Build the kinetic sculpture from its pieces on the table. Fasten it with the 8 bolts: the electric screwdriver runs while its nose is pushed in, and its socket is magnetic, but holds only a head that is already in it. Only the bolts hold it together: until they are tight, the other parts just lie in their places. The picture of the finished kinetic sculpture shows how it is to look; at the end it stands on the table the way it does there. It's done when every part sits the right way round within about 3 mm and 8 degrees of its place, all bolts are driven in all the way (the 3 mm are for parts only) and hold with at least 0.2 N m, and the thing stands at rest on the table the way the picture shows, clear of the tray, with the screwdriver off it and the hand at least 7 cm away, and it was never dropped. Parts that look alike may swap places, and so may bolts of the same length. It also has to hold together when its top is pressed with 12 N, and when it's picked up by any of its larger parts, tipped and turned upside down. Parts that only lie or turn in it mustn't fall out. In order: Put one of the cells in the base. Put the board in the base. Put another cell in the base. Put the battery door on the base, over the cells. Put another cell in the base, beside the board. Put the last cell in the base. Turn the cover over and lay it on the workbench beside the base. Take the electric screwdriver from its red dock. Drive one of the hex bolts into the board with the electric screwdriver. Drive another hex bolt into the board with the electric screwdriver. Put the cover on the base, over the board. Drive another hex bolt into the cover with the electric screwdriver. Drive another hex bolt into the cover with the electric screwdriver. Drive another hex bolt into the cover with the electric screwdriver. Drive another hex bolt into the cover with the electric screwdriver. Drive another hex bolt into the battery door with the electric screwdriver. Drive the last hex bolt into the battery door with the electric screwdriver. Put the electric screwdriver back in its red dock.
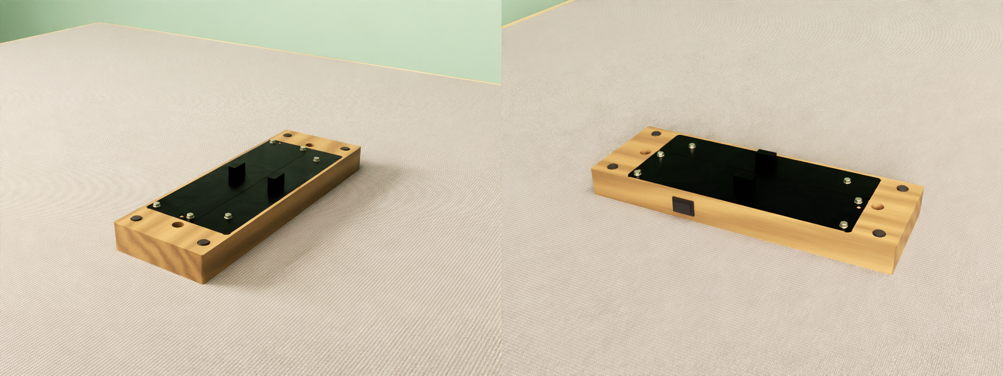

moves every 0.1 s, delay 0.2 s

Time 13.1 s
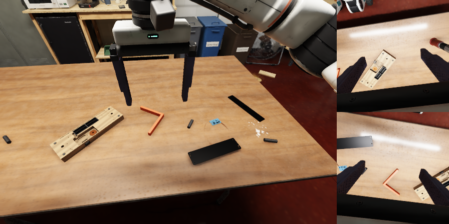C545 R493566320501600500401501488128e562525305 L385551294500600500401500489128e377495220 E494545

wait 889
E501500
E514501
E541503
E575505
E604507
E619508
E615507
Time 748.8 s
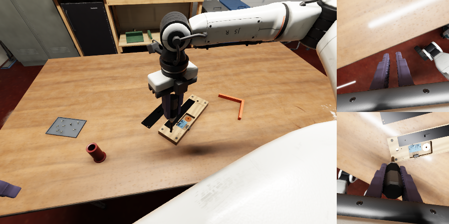C550 R509604330499600500585501553030e583531324 L401608269501600500599499490016e371537200 E472550

R523502506
R513501503
R506500501
hold
hold
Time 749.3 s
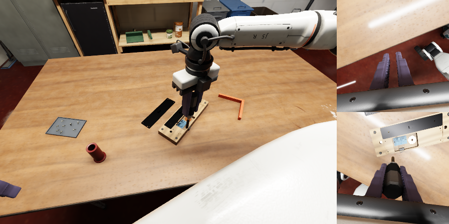C550 R520606333500600500585500553030e593533320 L401608269501600500599499490016e371537200 E472550

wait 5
L500500501 B500500496
R505499499500501500500 L502500505500501500500 B500500485
R514500498500503500500 L506500512500503500500 B500500470
R522500498500505501500 L511500518500505500500 B500500456
R525499497500506501500 L514499521500506500500 B500500444
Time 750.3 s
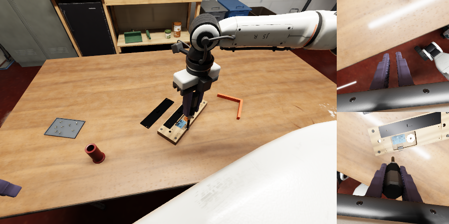C550 R522606332500600500585500552030e598533317 L402608271501600500599499489016e372537205 E472550

R523499496500506500500 L513499520500506500500 B500500435
R519499496500505499500 L511500516500505501500 B500500430
R514499497499504499500 L508500512500503501500 B500500428
R508499498 L504500507500502500500 B500500429
L501500501 B500500434
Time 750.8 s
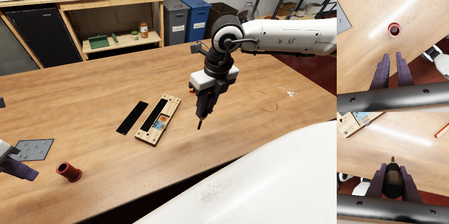C550 R533606331500600500590500543030e608535308 L408608281500600499598500479016e374537218 E472550

R496499500500499500500 L497500496501499500500 B500500442
R490499502500498500500 L494500491501497500500 B500500453
R484499503500496500500 L491500487501496500500 B500500465
R479499503501495500500 L488500482500495500500 B500500480
R475499503501494500500 L487500479500494500500 B503500493
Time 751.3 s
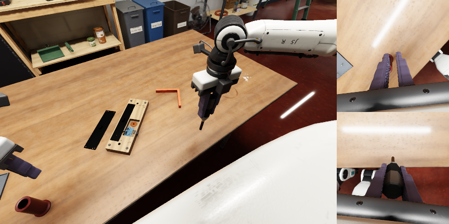C550 R531606331499600499590501544030e604534312 L407608279500600500598500480016e373537212 E472550

R475499503500494500500 L487500479500494500500 B513500500
R481499503500496500500 L490500484500496500500 B528500502
R489500503500498500500 L494501492 B542500501
R495500503 L497502498499499500500 B551500501
L499501500 B553500501
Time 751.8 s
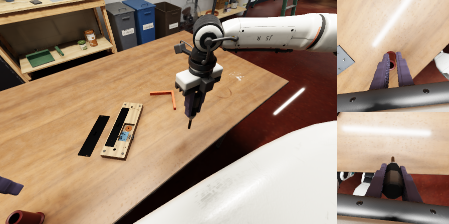C550 R520606333500600500585500553030e592534323 L401608270500600501599500489016e370538203 E472550

R499499500500499500500 B548500501
R500499499 B537500500
R501499498500500500500 L501499499 B522500500
hold
hold
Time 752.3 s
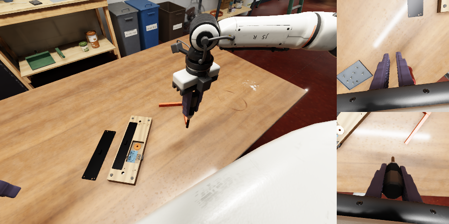C550 R520606332500600500585500553030e593533320 L401608269500600499599500490016e371538200 E472550

hold
hold
hold
hold
hold
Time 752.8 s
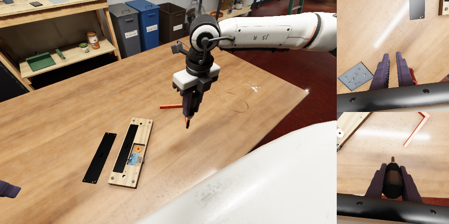C550 R520606333500600500585500553030e594534320 L401608269500600500599500490016e371538200 E472550

hold
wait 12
E513500
E539500
E573500
E604500
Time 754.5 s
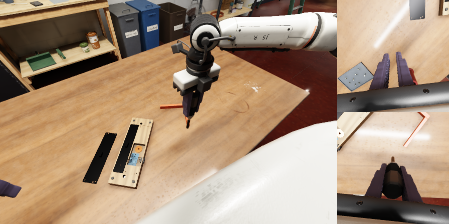C550 R523606332500600500586500551030e596534317 L402608272500600500599500487016e371538204 E473550

E624500
E630500
E621500
E598500
E563500
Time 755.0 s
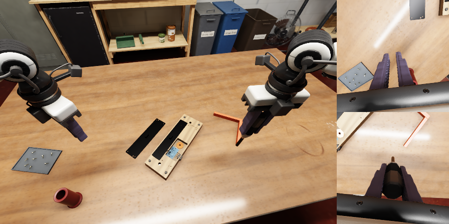C550 R576606302500600500600500495030e629534250 L442608318500600500576500435016e378538278 E506550

hold
hold
hold
hold
hold
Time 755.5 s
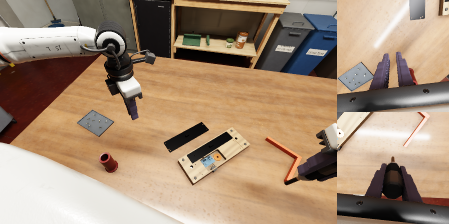C550 R593606278500600500595500468030e630534213 L469608331500600500555500416016e397538310 E523550

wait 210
L499500500500500500493
L492502503500501500500
L483505506500503500500
L472510511500504500500
L463513514500506500500
L458514515500507500500
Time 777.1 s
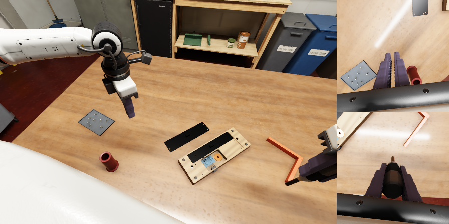C550 R594606278500600500595500467030e630534213 L463610334500600500551500414008e393539307 E523550

L456514515500507500500
L454515516500507500500
L453516516500507500500
L455516516501507500500
L456516515501507500500
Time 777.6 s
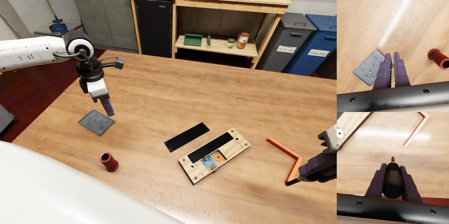C550 R594606278500600500595500467030e630534213 L438618343500600499540499408008e381540295 E523550

L456514517500507501500
L454514518500507501500
L454515518501507500500
L457517515501507500500
L465520512500506500500
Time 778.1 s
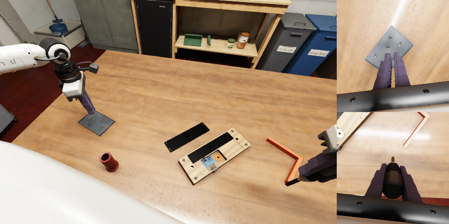C550 R594606278500600500595500467030e630534213 L414627352500600500527500404008e377541289 E523550

L476523509500504500500
L487525506501502501500
L495525503
L498521501
L499515500e504500505
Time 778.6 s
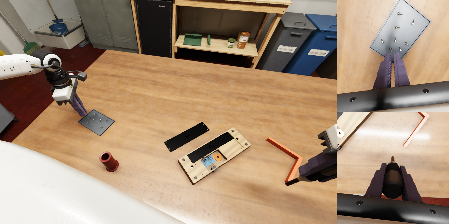C550 R594606278500600500595500467030e630534213 L402639356500600500521500402008e378543291 E523550

L500508500
hold
L500500500
hold
hold
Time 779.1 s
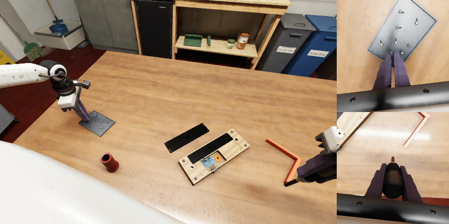C550 R594607278500600500595500467030e630534213 L402645356500600500521500402008e379545292 E523550

hold
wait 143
L500501500500498500500
L499504500500493500500
L499506499500488500500
L499506499500487499500
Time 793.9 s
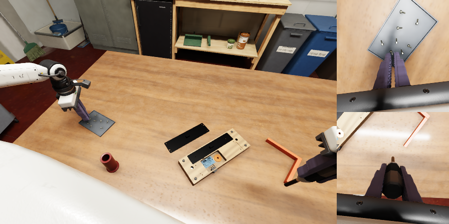C550 R594607278500600500595500467030e630534213 L402645356500600500525500403008e379545292 E523550

L500506500500490499500
L500507501500495500500
L500506501
hold
L499501500500500500500
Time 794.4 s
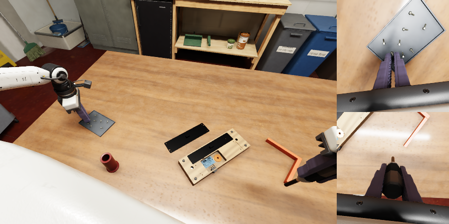C550 R594607278500600500595500467030e630534213 L402649356500600500539500408008e380546293 E523550

L499501500500500500492
hold
hold
hold
hold
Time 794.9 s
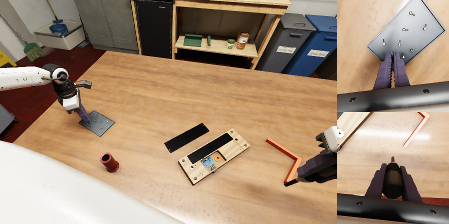C550 R594607278500600500595500467030e630534213 L402649356500600500539500408006e380546293 E523550

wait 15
L499501500500500500514
L499501500500500500503
hold
L500499500
L500495501
L500491501
L500490500
L500493499
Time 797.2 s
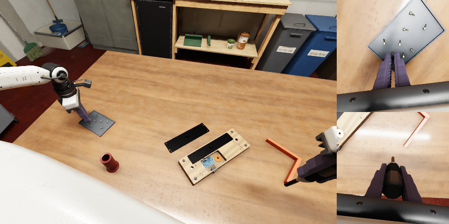C550 R594607278500600500595500467030e630534213 L402647357500600500539500408008e380546293 E523550

hold
hold
hold
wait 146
L500500500500496500500
L500500500500490500500
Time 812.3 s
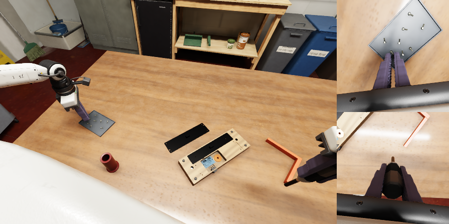C550 R594607278500600500595500467030e630534213 L402645356500600500539500408008e379545292 E523550

L500500499500483500500
L499500497500477500500
L499500497500479500500
L499499498500486500500
L500500499500493500500
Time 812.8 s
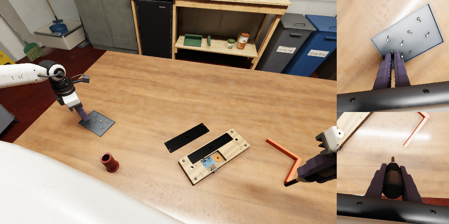C550 R594607278500600500595500467030e630534213 L402645356500600500566500425008e379545291 E523550

L500500500
hold
L500500500500500500500
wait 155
L500501500
L501505500
L501509500
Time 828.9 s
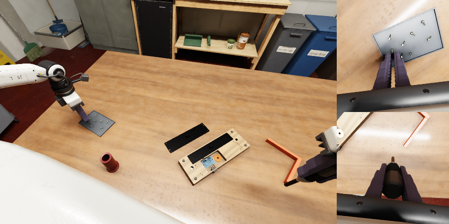C550 R594607278500600500595500467030e630534213 L402645355500600500570500429008e379545291 E523550

L500509501
L499507501
hold
hold
L500500500500500500492
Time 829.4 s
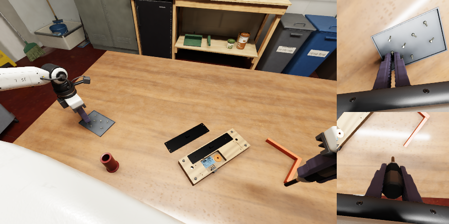C550 R594607278500600500595500467030e630534213 L402649356500600500570500429008e380546293 E523550

hold
hold
hold
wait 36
R496495502500499500500 L500495499
R490490505500498500500 L501488499
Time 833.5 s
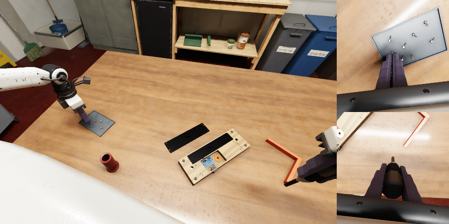C550 R594607278500600500595500467030e630534213 L402649356500600500570500429002e380546293 E523550

R478490512500494500500 L507477499501502499500
R465493520500491500500 L515468498502505498500
R456494525500489500500 L528475494504511495500
R454493526500489500500 L540488491505516492500
R454492526501489500500e478492544 L549494488505519491500
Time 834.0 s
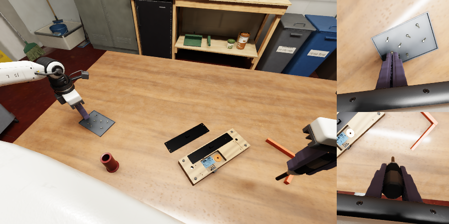C550 R582604285500600500597500477030e626532228 L407638355502600503566501425002e376543288 E523550

R455493526501489501500 L554494487505520490500
R457494526500488501500 L554495486505520489500
R457495526500488500500 L553498486504520488500
R455495526501489500500 L554499486504520487500
R453494527501489500500 L555498485503518486500
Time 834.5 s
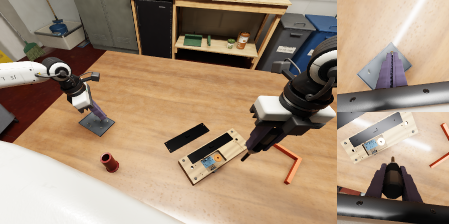C550 R558600299500600499600500499030e611529252 L434634348522597508535500407002e376542287 E523550

R453494527501488501500 L555497484502517485500e507502510
R454496526501488501500 L554497484502516484500
R458496524501489500500 L554498484501515483500
R462496522501491500500 L555498483500514481500
R472495518501493501500 L555497484499513480500e514514516
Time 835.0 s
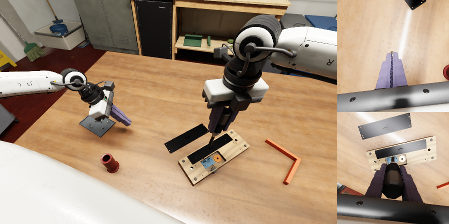C550 R533600313500600499598500521030e589530269 L464635340549587501503500400002e380547293 E523550

R482496511501495501500 L555496484498512480500
R492497506 L555495485497511479500
L553497484496511478500
L551498484495510477500
L551498484494509478500
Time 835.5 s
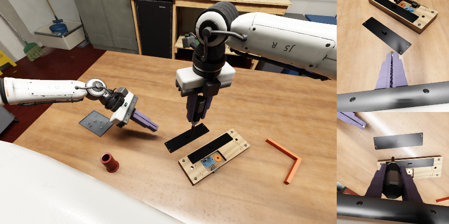C550 R521597320499600500595501530030e580529273 L493632331576563483479499402002e390558301 E523550

L548498484494508479500
L543498485495508481500
L530500489496506487500e529525504
L517501494497503493500
L507501498499501497500
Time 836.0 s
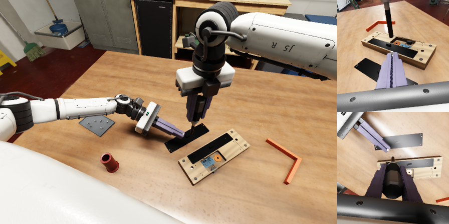C550 R522597320499600500595501530030e580529273 L519631322589528464463500407002e408578305 E523550

hold
hold
hold
hold
hold
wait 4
